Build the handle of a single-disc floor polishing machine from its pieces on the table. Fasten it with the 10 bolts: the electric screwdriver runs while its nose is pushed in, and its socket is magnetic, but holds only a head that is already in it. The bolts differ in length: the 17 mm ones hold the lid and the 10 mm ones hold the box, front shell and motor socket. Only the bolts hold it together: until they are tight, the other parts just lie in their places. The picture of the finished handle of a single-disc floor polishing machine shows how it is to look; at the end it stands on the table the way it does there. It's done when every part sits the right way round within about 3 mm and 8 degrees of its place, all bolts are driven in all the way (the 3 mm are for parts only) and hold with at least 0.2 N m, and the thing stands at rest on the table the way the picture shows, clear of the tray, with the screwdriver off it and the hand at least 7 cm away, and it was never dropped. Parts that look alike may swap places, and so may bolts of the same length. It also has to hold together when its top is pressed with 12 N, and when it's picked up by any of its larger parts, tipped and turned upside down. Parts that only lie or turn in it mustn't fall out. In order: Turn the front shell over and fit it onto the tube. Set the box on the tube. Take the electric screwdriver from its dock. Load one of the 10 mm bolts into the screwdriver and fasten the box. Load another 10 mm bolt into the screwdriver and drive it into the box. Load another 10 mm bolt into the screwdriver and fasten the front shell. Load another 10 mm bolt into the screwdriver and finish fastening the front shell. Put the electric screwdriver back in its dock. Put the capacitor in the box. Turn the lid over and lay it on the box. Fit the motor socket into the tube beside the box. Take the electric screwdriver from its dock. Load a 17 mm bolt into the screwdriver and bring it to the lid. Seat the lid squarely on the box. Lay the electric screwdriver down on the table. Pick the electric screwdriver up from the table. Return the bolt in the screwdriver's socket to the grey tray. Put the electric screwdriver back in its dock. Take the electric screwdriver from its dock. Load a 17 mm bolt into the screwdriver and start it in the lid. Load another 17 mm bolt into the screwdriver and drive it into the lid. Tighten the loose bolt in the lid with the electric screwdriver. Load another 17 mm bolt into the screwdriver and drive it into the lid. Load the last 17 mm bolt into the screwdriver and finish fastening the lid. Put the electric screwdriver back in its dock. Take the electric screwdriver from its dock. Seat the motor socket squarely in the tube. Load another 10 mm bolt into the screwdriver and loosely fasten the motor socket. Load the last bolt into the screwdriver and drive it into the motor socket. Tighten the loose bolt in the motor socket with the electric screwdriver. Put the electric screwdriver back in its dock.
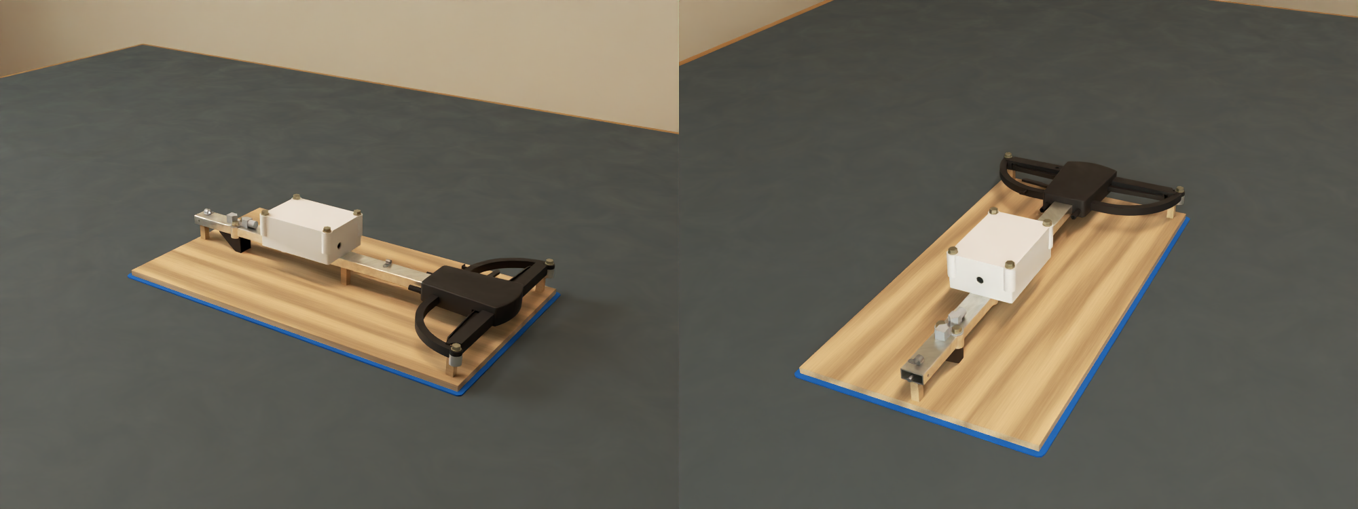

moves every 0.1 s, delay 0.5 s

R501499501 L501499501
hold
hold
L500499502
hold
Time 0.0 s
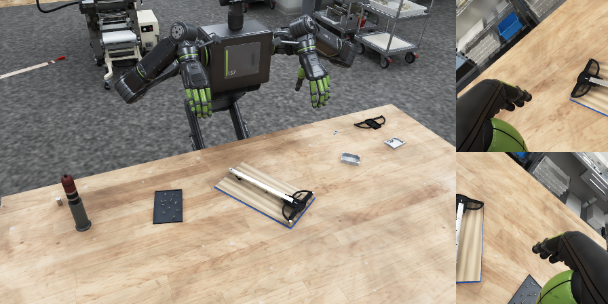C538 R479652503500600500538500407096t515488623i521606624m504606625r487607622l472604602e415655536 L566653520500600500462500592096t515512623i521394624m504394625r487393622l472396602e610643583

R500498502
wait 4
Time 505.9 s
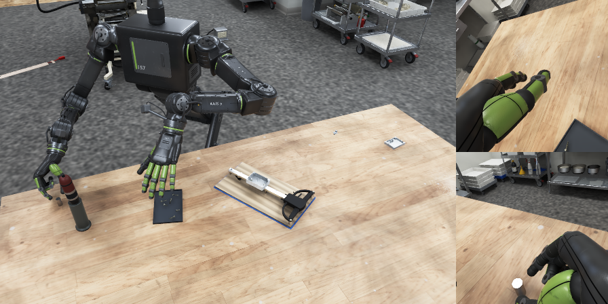C538 R356721469543571444421500439016t515525624i515568626m506543574r490540566l479539559e339702585 L452686455499600500532500595035t569413586i532368608m506359614r479367608l453388594e527652514

hold
R500499501
Rt500505500i500494500
hold
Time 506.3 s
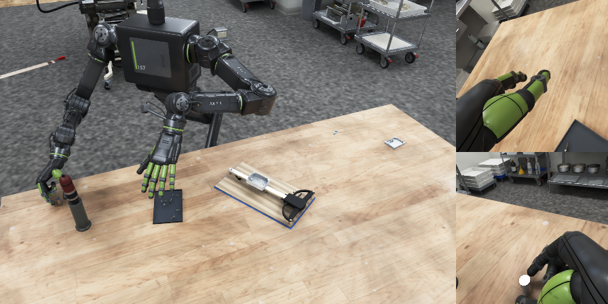C538 R358724466543571444421500439016t515525624i515568626m506543574r490540566l479539559e341703583 L452686455500600500532500595035t569413586i532368608m506359614r479367608l453388594e527652513

Ri500493499
Rt500504500i501493499
Ri501494500
Rt500503500
Rt500501500i500499500
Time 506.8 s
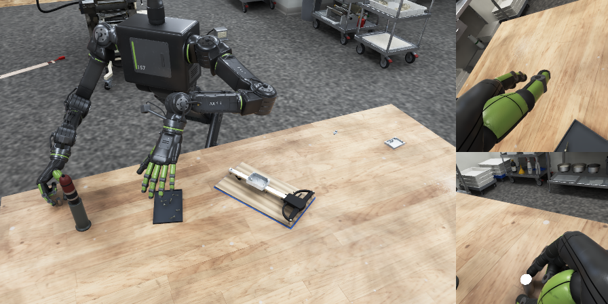C538 R358724466543571444421500439010t515529624i515564626m506543574r490540566l479539559e341703583 L452686455500600500532500595035t569413586i532368608m506359614r479367608l453388594e527652513

Rt501505498i501495497m500500498r500500499l500500499
Rt501507498i501494497m500500497r500500497l501500497
Rt501508498i501493498m500500497
Rm500500497r500500497l501500497
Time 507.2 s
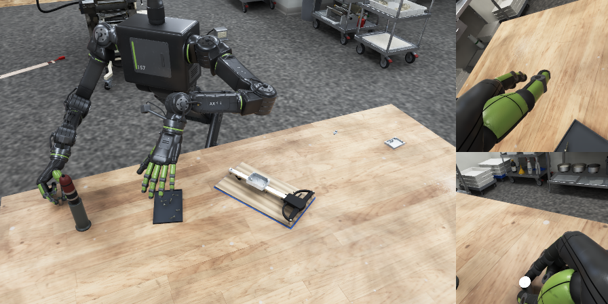C538 R358724466543571444421500439005t515531624i516559626m506543574r490540566l479539559e341703583 L452686455500600500532500595035t569413586i532368608m506359614r479367608l453388594e527652513

R500496501m500500497r500500497l500500498
R500492501m500500497l500500498
R499483500m500500497r500501497l500500498
R499476500m500500497l500501498
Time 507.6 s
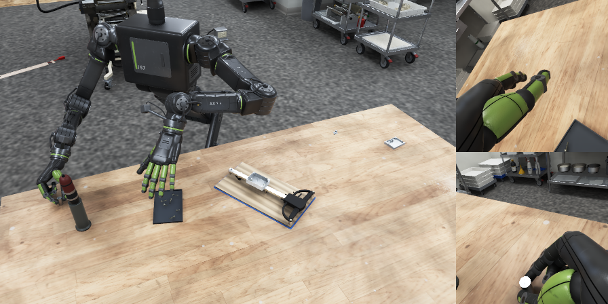C538 R358724466543571444421500439003t515533624i516558625m506544571r490540563l479539557e341703583 L452686455500600500532500595035t569413586i532368608m506359614r479367608l453388594e527652513

R500475500m500500497
R500479501r500501499l500501499
R500487501m500501498l500501499
Rr500501499
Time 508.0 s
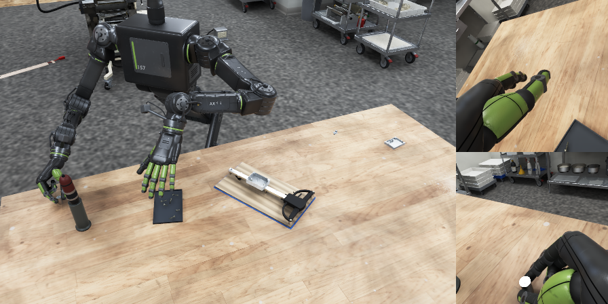C538 R358721466543571444421500439003t515533624i516558625m506544568r490540560l479539554e341702582 L452686455500600500532500595035t569413586i532368608m506359614r479367608l453388594e527652513

hold
hold
hold
hold
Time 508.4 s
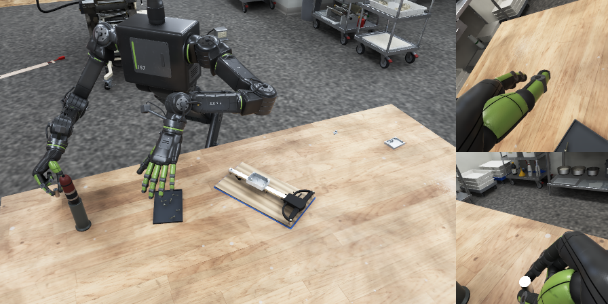C538 R358713466543571444421500439003t515533624i516558625m506544565r490541558l479541553e339701580 L452686455500600500532500595035t569413586i532368608m506359614r479367608l453388594e527652513

hold
hold
hold
hold
hold
hold
Ri501493498
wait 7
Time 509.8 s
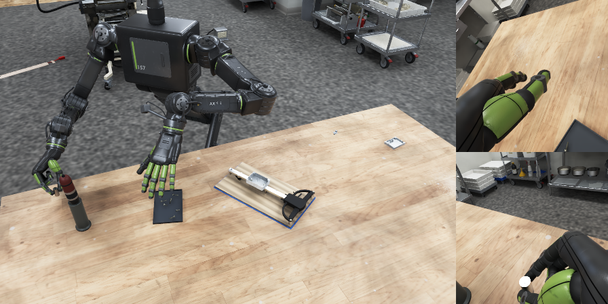C538 R358713466543571444421500439004t515533624i516558626m506545564r490542558l478541552e339701580 L452686455500600500532500595035t569413586i532368608m506359614r479367608l453388594e527652513

hold
Lt502503502i499501501m500502501
Lt506521514i493508507m499527512r501512507l501503502
Lt495553532i488517512m498570506r506552512l506522510
Lt463579535i486522513m500589471r510585486l519559501
Lt444576521i491519509m502562452r509574456l523566473
Lt454547505i495511504m502525461r506537449l514545456
Lt475522497l509513470
Lm500502493l503501490
Ri501492497 Lm500500495r500500496l501500495
